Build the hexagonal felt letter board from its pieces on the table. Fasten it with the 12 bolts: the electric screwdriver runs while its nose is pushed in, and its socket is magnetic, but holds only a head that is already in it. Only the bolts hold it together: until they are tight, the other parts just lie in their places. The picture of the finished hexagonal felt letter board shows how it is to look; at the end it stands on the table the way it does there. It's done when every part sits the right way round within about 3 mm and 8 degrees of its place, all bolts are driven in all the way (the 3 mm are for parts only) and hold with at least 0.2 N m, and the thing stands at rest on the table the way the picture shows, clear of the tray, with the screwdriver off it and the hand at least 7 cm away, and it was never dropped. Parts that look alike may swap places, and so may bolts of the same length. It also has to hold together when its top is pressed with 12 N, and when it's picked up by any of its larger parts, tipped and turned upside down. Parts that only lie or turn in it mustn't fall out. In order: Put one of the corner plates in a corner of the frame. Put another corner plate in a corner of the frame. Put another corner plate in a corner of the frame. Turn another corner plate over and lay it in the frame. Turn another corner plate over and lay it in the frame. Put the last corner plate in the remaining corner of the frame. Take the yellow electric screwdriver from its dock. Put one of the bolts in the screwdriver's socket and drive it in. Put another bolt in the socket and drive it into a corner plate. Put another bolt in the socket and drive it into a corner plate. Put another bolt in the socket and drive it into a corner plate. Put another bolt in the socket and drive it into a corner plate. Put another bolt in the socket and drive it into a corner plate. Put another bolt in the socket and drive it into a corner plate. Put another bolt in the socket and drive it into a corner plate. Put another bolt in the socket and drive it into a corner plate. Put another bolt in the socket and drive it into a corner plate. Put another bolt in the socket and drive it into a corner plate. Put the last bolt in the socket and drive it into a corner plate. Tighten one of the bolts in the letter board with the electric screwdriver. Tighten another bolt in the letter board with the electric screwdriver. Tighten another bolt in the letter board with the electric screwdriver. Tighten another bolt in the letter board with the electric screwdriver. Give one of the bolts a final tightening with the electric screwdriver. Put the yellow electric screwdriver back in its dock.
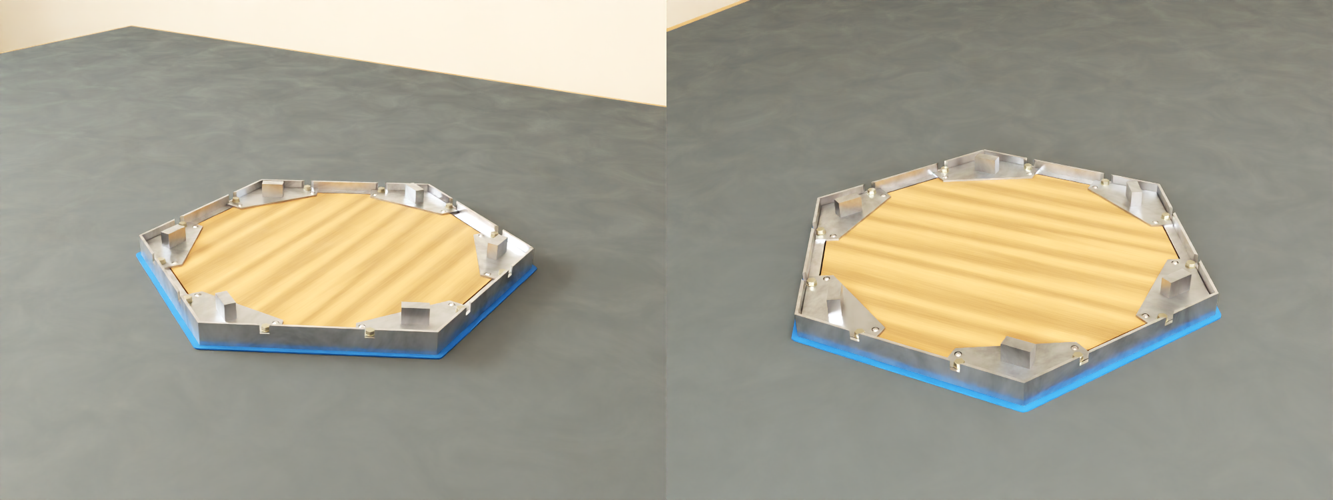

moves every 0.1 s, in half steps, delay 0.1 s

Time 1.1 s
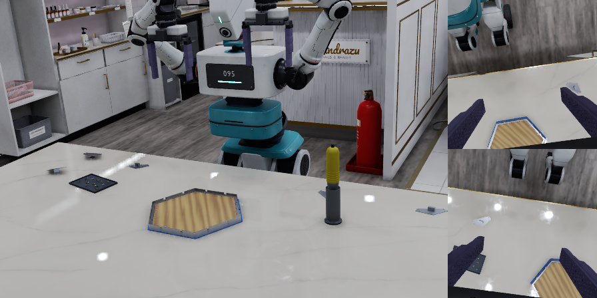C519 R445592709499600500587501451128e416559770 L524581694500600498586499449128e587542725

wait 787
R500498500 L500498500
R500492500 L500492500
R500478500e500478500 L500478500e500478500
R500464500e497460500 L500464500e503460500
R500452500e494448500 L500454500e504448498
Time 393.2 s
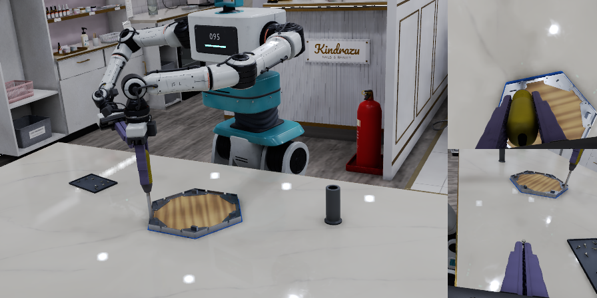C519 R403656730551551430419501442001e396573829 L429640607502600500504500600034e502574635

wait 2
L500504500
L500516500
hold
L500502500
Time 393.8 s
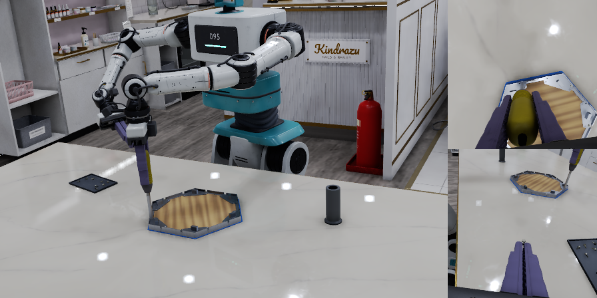C519 R403656730550551430419501442001e396573829 L429641607502600500504500600034e502574635

L500494500
L500496500
hold
hold
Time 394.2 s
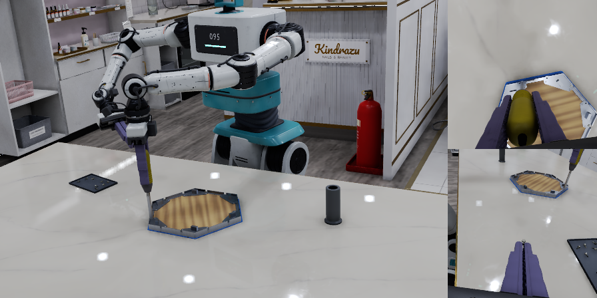C519 R403656730551551430419501442001e396573829 L429640607502600500504500600034e502574634

hold
hold
L500510500
L500520500
L500512500
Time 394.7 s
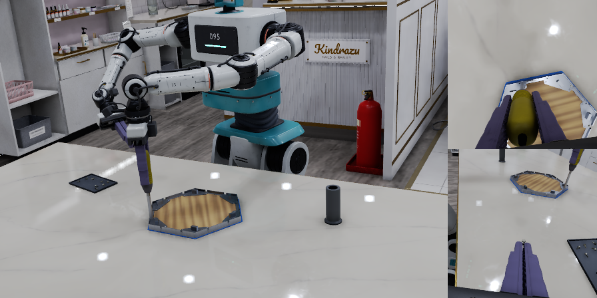C519 R403656730550551430419501442001e396573829 L429641607501600500504500600034e503574635

L500496500
L500496500
L500500500
hold
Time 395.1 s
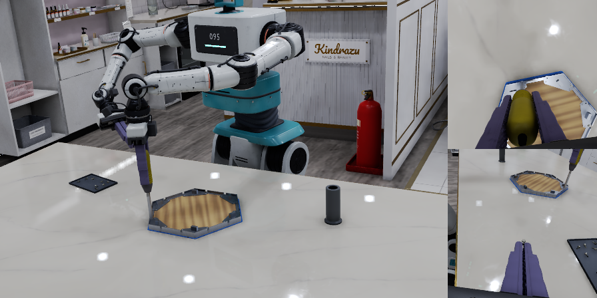C519 R403656730551551430419501442001e396573829 L429640607501600500504500600034e503574634

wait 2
L499504501
L499514501
L499522501
L499508501e500498500
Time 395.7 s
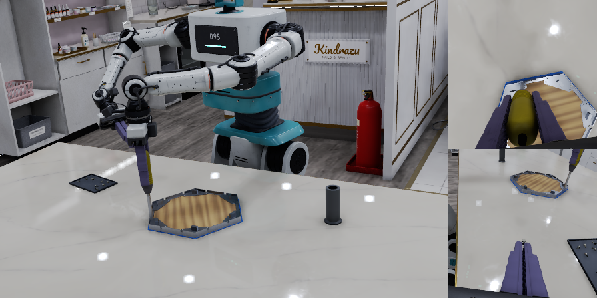C519 R403656730550551430419501442001e396573829 L429641607502600500504500600034e502574635

L499496501
L499496501
hold
hold
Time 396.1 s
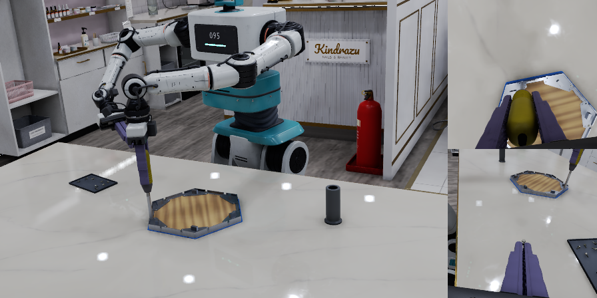C519 R403656730551551430419501442001e395573828 L429640607502600500504500600034e502573635

hold
hold
L499500501501510501500
L499502501501530501500
L499502501501558501500
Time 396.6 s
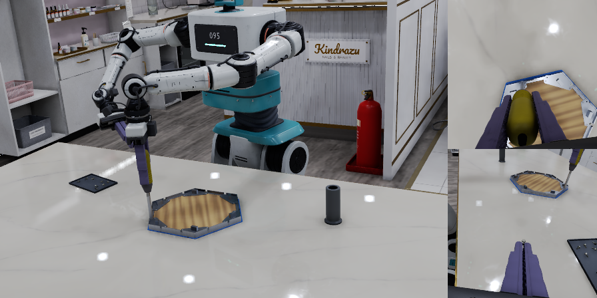C519 R403656730551551430419501442001e396573828 L429640608502600499510500600034e502573635

L499502501501586501500
L500502503501602501500
L500500503501606501500e503494497
Re500502503 L500500500503608500500
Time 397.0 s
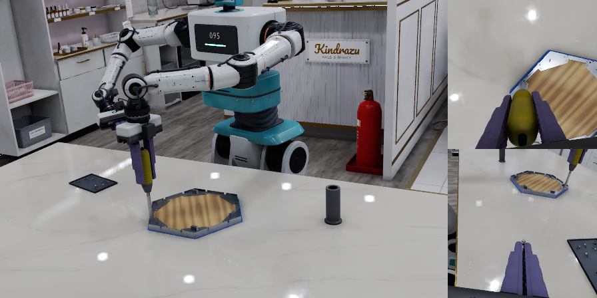C519 R403656730550551430419501442001e396573828 L427640610501600498569500572034e503574634

L500500500503608500500e500496497
L501500501500608500500
L501500501500608500500
L500500500503608500500e499496501
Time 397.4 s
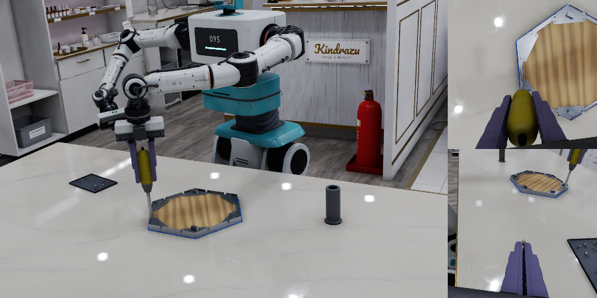C519 R403656730550551430419501442001e396574829 L428640613500600498600499499034e503573634

Re497494494 L500502500501608499500
L500502503500608500500
L500500500500608500500
L500500500503608500500
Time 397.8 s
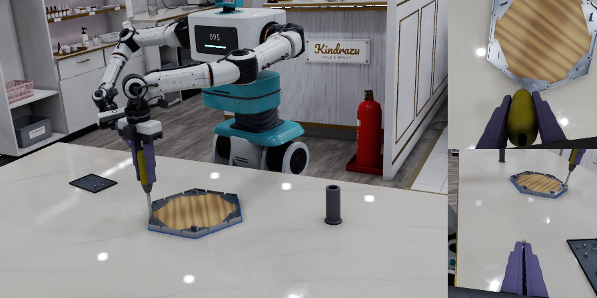C519 R403656730551551430419501442001e396573829 L431640615499600498567499426034e503571634

L500500500501608499500
L499500501500608500500
L500500500501608501500
L499500499501608501500
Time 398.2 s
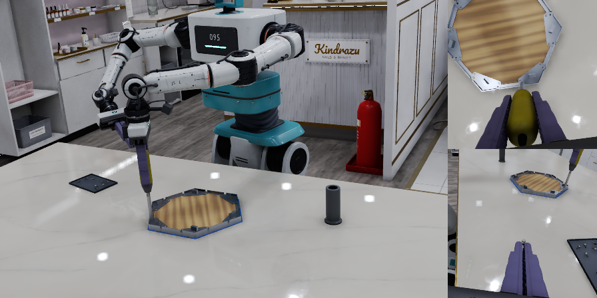C519 R403656730550551430419501442001e396573829 L434640614499600499492499400034e503572634

L499500499501608501500e500494500
Re500500500 L500500500500608500500
L499500501500608500500
L499500499501608501500e500498500
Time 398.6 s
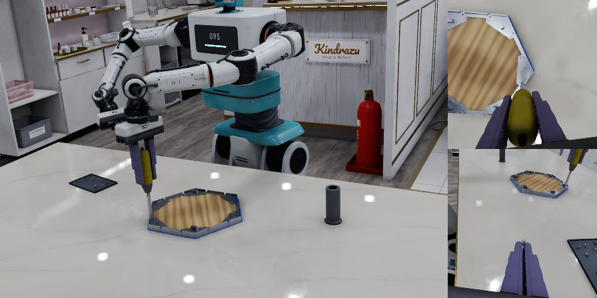C519 R403656730551551430419501442001e395573828 L436640611499600500422499438034e503571634

Re501498501 L499502499503610500500
L500502500501608501500
L499500501500608500500e504498496
Re501498501 L499500501500608500500
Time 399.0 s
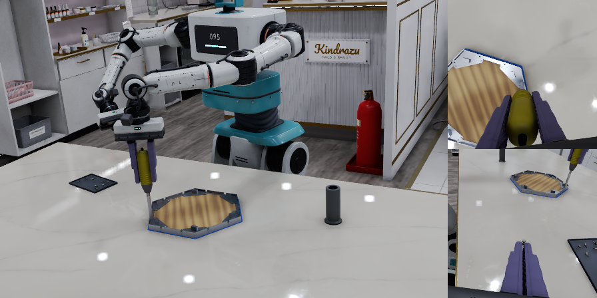C519 R403656730550551430419501442001e396573829 L434640608500600501401500515034e502572634

L499500501501608501500
L500500500501598501500
L500500500501576501500
L499500499500550500500
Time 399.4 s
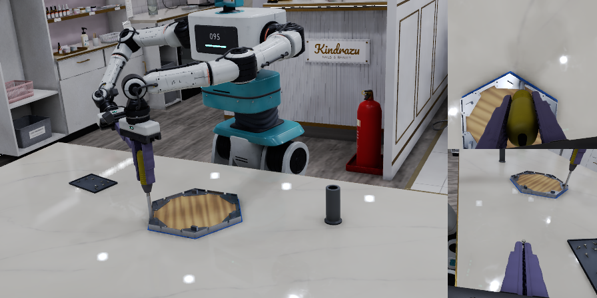C519 R403656729551551430419501442001e396573828 L431640606501600501439500579034e502570634

L500500500500524500500
hold
L500500500
hold
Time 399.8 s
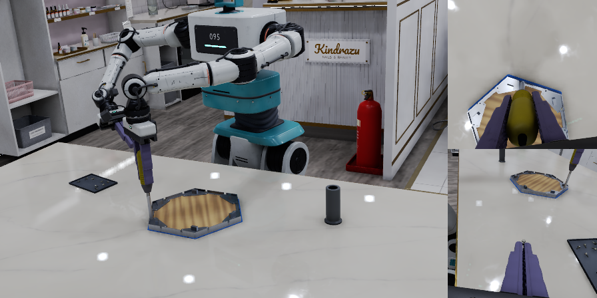C519 R403656730551551430419501442001e396573829 L431640607501600500452500588034e502570634

hold
L499508499
L497520500
L499514499
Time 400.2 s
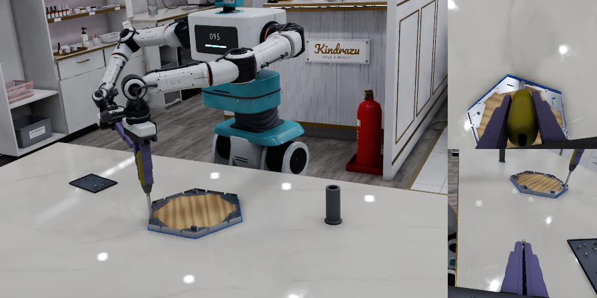C519 R403656730550551430419501442001e396573829 L431641606502600501452500588034e502570634

L500498500
L500496500
L500500500
hold
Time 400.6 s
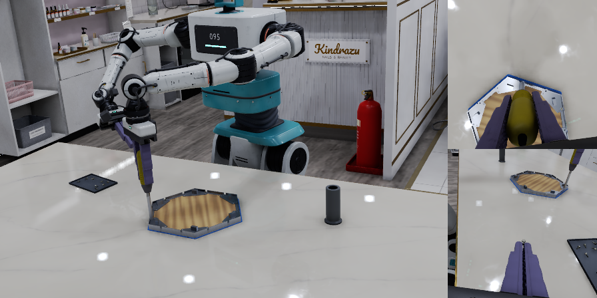C519 R403656730550551430419501442001e396573829 L431640607502600500452500588034e502570634

hold
hold
L500502500501496501500
L500502500501476501500
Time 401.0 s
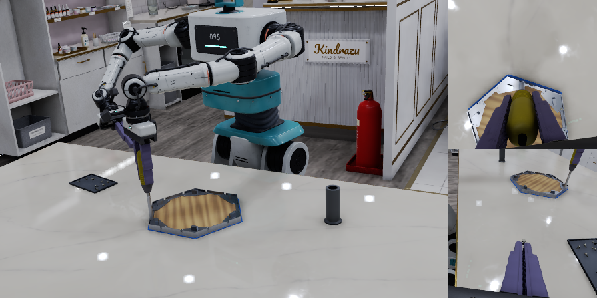C519 R403656730551551430419501442001e396573829 L431640607502600500452500588034e502570634

L500502500500452500500
L499502501500426500500
L500502500500404500500
L500502500500394500500
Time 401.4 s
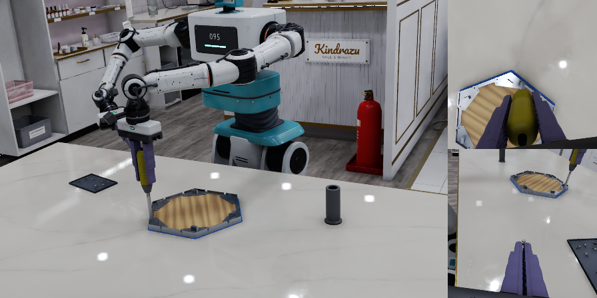C519 R403656730550551430419501442001e396573829 L433640607501600501419500559034e502571634

L500502500500392500500e501498499
Re500500500 L500502500500392500500
L500500500501392501500
L500500500500392500500
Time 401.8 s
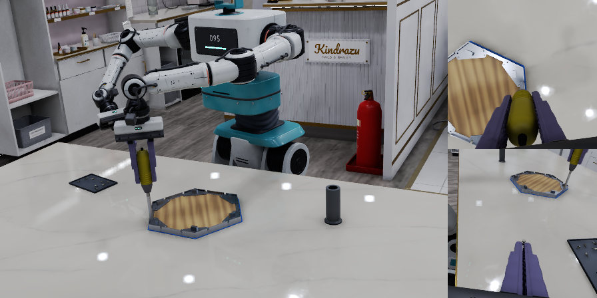C519 R403656730550551430419501442001e396574829 L435640609500600501402500481034e502570634

L499500501500392500500
L500500503500392500500
L501500501499392501500
L501500501501392501500
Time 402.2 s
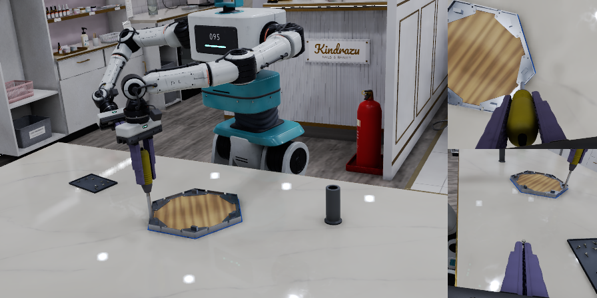C519 R403656730551551430419501442001e396573829 L435640612499600499447499415034e502571634

L500502500501390501500
L499502501500390500500
L499502501500392500500
L500502500501392501500e506498497
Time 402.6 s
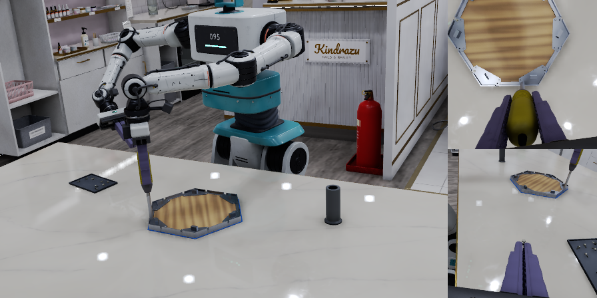C519 R403656730550551430419501442001e396573829 L433640615500600498526499404034e502572634

L500500500501392501500
L500500500501392501500
L499500501500392500500
L499502501500392500500
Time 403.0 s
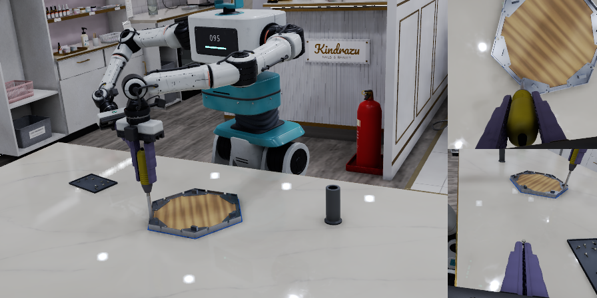C519 R403656730550551430419501442001e396574829 L429640614500600498588499453034e503572634

L499502501500392500500e503500500
Re498494496 L500502500501392501500
L500502500501392501500
L500502500500392500500
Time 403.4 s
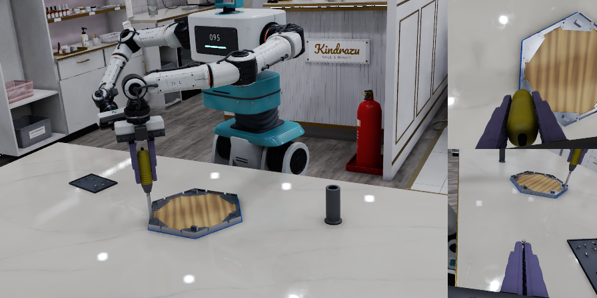C519 R403656730551551430419501442001e396574829 L427640612501600499594499533034e503572634

L499502501500392500500
L500500500500392500500
L500500500500396500500
L500502500501414501500
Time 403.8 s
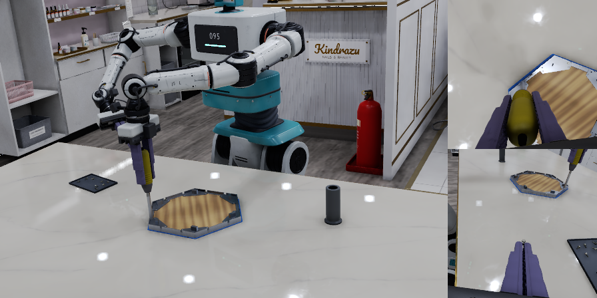C519 R403656730551551430419501442001e396573829 L428640609502600499541500591034e502573634

R500500500 L500502500500438500500
L500502500500466500500
hold
hold
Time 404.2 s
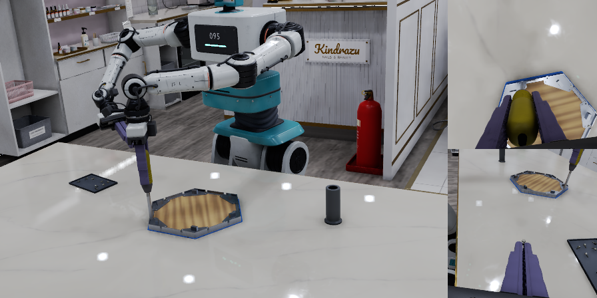C519 R403656730550551430419501442001e396573829 L429640607502600500503500600034e502574635

hold
hold
L500502500500508500500
L500500500500528500500
L500500500501554501500
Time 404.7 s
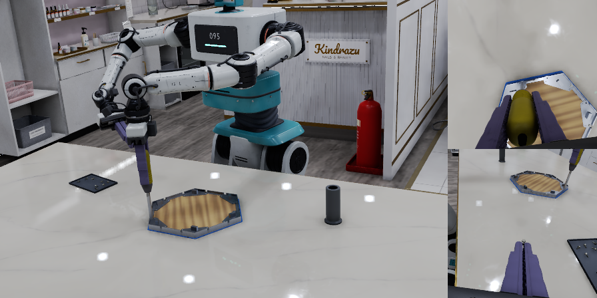C519 R403656730550551430419501442001e396573828 L429640608502600499507500600034e502574635

L500500500501582501500
L500500503500600500500e501494499
L500500503500608500500
L499500501501608499500
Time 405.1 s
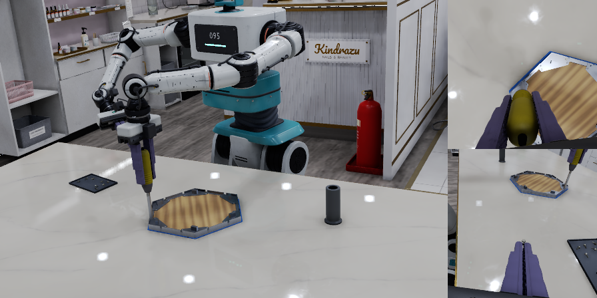C519 R403656729551551430419501442001e396573828 L427640610501600498566500575034e503573634

L500500500501608499500
L500500500500608500500
L500500500501608501500e504494496
L500500500501608501500
